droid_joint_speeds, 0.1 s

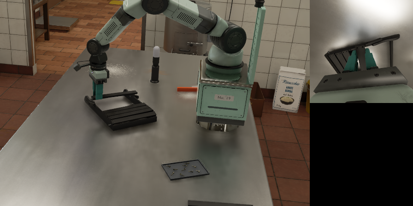R joints -27 58 -28 91 39 40 128, 527 49 93, 0 1 -100, 52 -85 -1, 25. Camera 143 1740 874, 7 -90 -42, -99 -11 6

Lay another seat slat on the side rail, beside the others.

[0.02, 0.04, 0.15, 0.25, 0.13, -0.31, -0.15, 0.81]
